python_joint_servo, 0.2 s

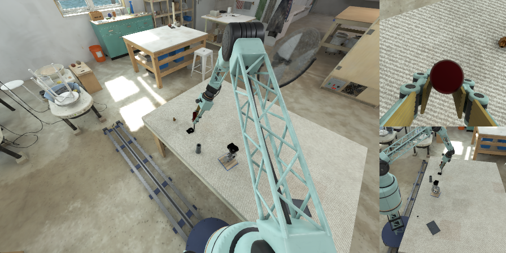R joints -15 66 81 34 43 -129, 843 348 155, -18 35 -92, 89 45 -1, 34. Torso joints 349. Base. Head 12 50. Camera 56 226 1014, 63 13 -77, 21 -98 0
arm.servo_j([-0.259, 1.154, 1.420, 0.593, 0.750, -2.252])
arm.gripper.move(0.034)
torso.move(0.349)
base.move(0.000, 0.000, 0.000)
head.move(0.210, 0.874)

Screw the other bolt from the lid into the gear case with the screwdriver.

arm.gripper.move(0.020)
